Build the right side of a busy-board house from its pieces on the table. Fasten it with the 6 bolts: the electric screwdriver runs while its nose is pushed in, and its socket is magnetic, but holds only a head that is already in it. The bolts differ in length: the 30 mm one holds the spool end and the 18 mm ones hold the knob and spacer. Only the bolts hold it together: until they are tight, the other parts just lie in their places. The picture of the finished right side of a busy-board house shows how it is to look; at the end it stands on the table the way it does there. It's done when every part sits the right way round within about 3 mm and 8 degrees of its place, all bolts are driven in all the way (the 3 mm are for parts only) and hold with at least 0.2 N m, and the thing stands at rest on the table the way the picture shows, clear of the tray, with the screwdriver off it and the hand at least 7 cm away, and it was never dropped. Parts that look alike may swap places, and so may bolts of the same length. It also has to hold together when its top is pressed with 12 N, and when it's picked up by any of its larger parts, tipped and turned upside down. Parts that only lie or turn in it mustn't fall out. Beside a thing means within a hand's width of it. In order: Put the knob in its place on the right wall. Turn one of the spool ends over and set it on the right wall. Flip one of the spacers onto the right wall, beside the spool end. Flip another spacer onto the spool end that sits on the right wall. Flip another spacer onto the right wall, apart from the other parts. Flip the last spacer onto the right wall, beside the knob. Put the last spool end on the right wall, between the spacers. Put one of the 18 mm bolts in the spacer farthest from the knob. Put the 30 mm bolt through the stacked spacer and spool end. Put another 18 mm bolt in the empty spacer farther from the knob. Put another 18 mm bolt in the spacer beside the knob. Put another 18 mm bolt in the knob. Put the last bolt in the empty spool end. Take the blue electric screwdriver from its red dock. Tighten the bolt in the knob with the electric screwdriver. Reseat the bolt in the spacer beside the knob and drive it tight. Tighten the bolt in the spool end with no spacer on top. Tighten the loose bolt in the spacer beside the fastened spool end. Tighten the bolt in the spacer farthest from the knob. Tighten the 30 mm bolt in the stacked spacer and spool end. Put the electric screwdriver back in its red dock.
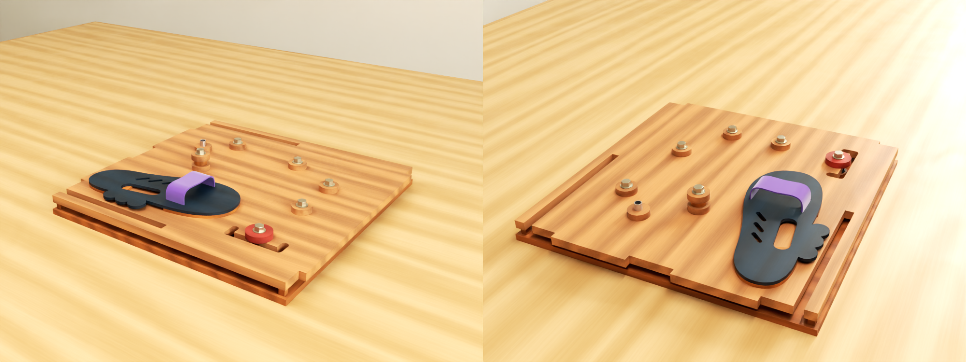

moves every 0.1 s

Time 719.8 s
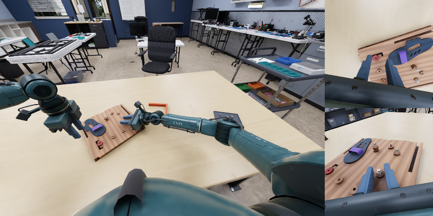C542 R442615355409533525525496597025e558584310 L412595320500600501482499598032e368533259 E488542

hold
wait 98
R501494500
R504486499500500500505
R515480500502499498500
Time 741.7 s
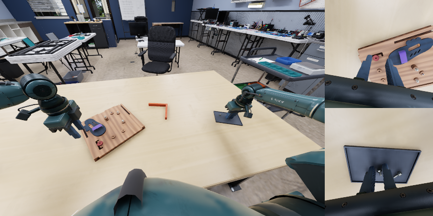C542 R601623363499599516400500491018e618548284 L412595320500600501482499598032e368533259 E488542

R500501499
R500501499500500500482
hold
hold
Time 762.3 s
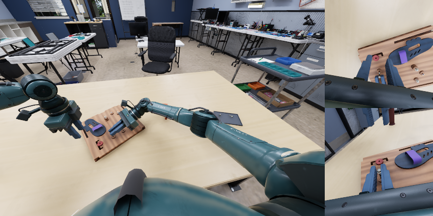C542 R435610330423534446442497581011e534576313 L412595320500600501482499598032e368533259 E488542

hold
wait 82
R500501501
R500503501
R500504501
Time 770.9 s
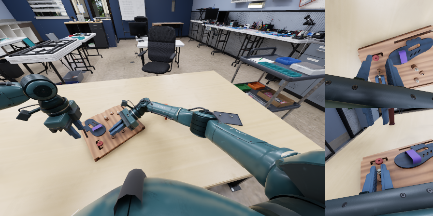C542 R435611330423534446442497581011e534576313 L412595320500600501482499598032e368533259 E488542

R500504501
R500503500
R500502499
R499502499
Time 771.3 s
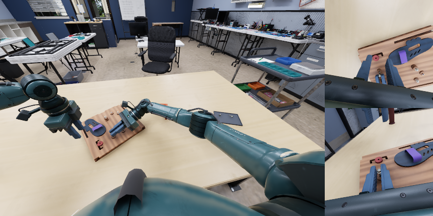C542 R435612330423534446442497581011e533576313 L412595320500600501482499598032e368533259 E488542

R499502499
R499502499
R500501499
hold
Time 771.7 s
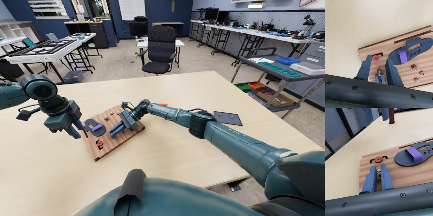C542 R435613330423534446442497581011e533576312 L412595320500600501482499598032e368533259 E488542

R501501500
hold
R500500501
R499500501
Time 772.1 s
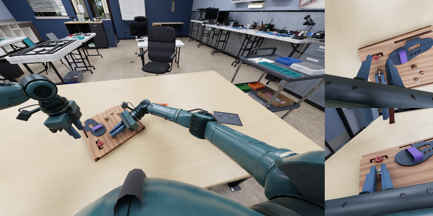C542 R435613330423534446442497581011e533576312 L412595320500600501482499598032e368533259 E488542

R499500500
R500501499
hold
hold
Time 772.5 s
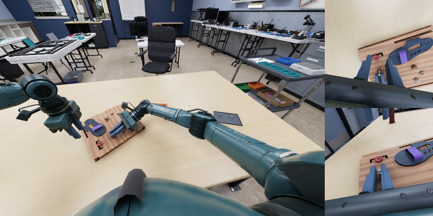C542 R435613330423534446442497581011e533577312 L412595320500600501482499598032e368533259 E488542

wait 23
R501501500500499500500
hold
R500501500
R499502500
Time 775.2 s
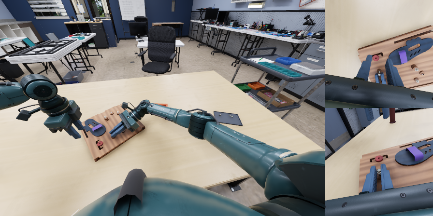C542 R435614330423534446441497581011e532576312 L412595320500600501482499598032e368533259 E488542

hold
R500501500
R501501500
R501502500
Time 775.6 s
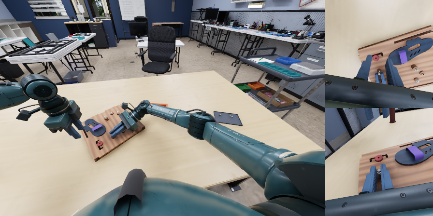C542 R435614330423534446441497581011e532577312 L412595320500600501482499598032e368533259 E488542

hold
R500502501
hold
hold
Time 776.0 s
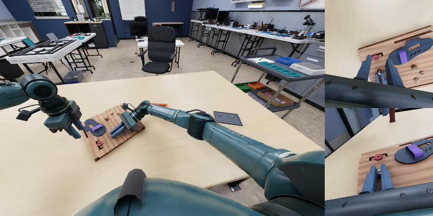C542 R435615330423534446441497581011e531577312 L412595320500600501482499598032e368533259 E488542

hold
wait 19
R500501500500500500515
R500501500500500500513
hold
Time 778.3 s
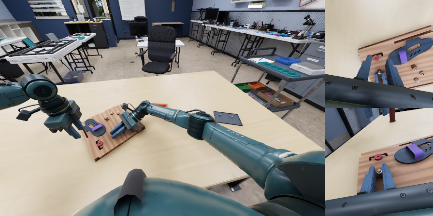C542 R435615330423534446441497581016e531577312 L412595320500600501482499598032e368533259 E488542

hold
hold
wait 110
R500497500
R502489501
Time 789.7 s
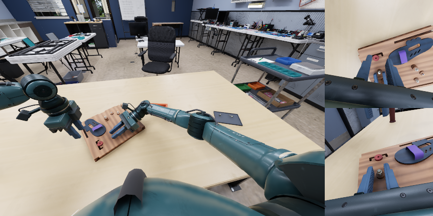C542 R435614330423534446441497581024e532577312 L412595320500600501482499598032e368533259 E488542

R509482504500500500506
R524479508502500498500
R538481511504500496500e545486515
R548488513506500494500
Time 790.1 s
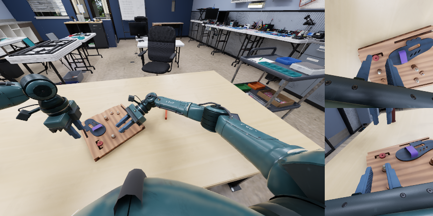C542 R447606333425540448442496581030e544572316 L412595320500600501482499598032e368533259 E488542

R552496513507499493500
R554500514509499492500
R555502514509499491500
R555502515510499489500
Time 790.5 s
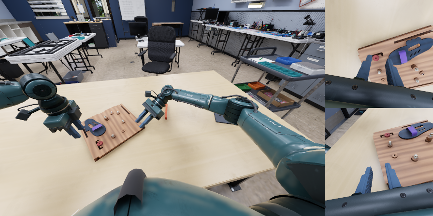C542 R471606339431556454440493580030e565566318 L412594320500600501482499598032e368533259 E488542

R554502516511498489500
R555501516511498488500
R555501516511498488500e531477495
R555501515512498487500
